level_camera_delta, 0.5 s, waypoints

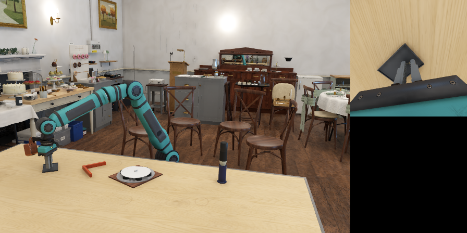R -673 645 1537, 0 100 0, -17 0 -99, 12. Base. Camera 671, 0 23 97, 100 -2 0

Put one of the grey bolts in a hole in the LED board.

R499502501500457500499
